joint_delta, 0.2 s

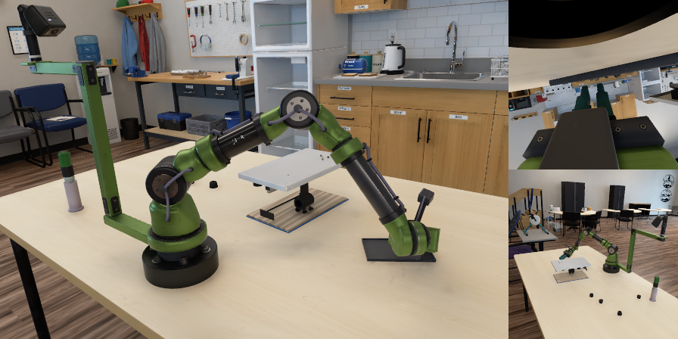R joints 54 59 -19 87 68 89 13, 380 -401 794, 89 19 -42, -21 98 0, 16. Camera -481 -666 1258, 71 63 -32, 65 -76 -6

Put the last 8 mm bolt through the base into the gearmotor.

R500500500500500500500497
